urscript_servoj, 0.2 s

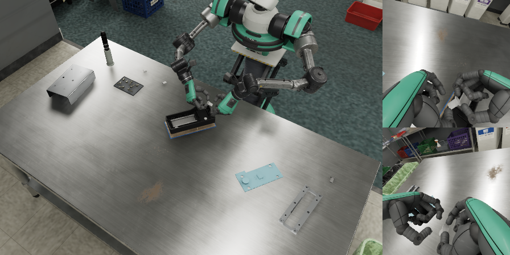R joints 69 21 -41 78 79 -69 48, 604 33 231, -35 76 -55, 93 24 -27, 6, tips 18 32 106, 18 63 108, 6 43 69, -10 41 61, -21 40 55. L joints 85 40 -64 88 85 -67 77, 605 53 232, -20 -75 -63, -88 -14 45, 16, tips 17 -26 107, 17 -69 108, 6 -44 74, -10 -40 66, -22 -40 59. Torso joints 208. Base. Camera 1529 556 1349, -53 -35 -77, -55 83 -1
servoj([1.2000, 0.3652, -0.7236, 1.3538, 1.3849, -1.2031, 0.8457]) # right
rq_move(240) # right
set_thumb([0.018, 0.032, 0.106]) # right
set_index([0.018, 0.063, 0.108]) # right
set_middle([0.006, 0.043, 0.069]) # right
set_ring([-0.010, 0.041, 0.061]) # right
set_little([-0.021, 0.040, 0.055]) # right
servoj([1.4773, 0.7019, -1.1193, 1.5274, 1.4853, -1.1735, 1.3358]) # left
rq_move(214) # left
set_thumb([0.017, -0.026, 0.107]) # left
set_index([0.017, -0.069, 0.108]) # left
set_middle([0.006, -0.044, 0.074]) # left
set_ring([-0.010, -0.040, 0.066]) # left
set_little([-0.022, -0.040, 0.059]) # left
set_torso([0.208])
set_base([0.000, 0.000, 0.0000])

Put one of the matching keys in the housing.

servoj([1.2021, 0.3772, -0.7254, 1.3647, 1.3744, -1.2051, 0.8515]) # right
rq_move(246) # right
set_thumb([0.018, 0.033, 0.105]) # right
set_index([0.018, 0.061, 0.107]) # right
servoj([1.5302, 0.6555, -1.1458, 1.4352, 1.4732, -1.2678, 1.2888]) # left
set_thumb([0.016, -0.025, 0.107]) # left
set_little([-0.021, -0.039, 0.059]) # left
set_base([0.000, 0.000, -0.0001])
